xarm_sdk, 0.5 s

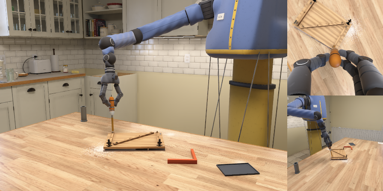R 874 -201 197, 11 27 -96, 99 -7 10, 18, tips 0 -25 175, 15 19 177, -15 13 176. Base. Camera 1497 1141 523, -52 -83 -19, -85 53 0
arm.set_servo_cartesian([873.9, -201.4, 196.7, 174.0, -15.9, 87.9])
arm.set_gripper_position(100)
arm.move_thumb(0.0, -24.6, 174.9)
arm.move_index(15.2, 18.6, 176.6)
arm.move_middle(-15.2, 13.2, 176.1)
base.move(0.0, 0.0, 0.0)

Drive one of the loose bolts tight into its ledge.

arm.set_servo_cartesian([877.2, -194.5, 198.5, 175.1, -14.1, 87.6])
arm.set_gripper_position(17)
arm.move_thumb(0.0, -4.4, 166.6)
arm.move_index(15.2, -5.6, 165.5)
arm.move_middle(-15.2, 7.8, 174.1)
base.move(-0.1, -0.1, -0.1)
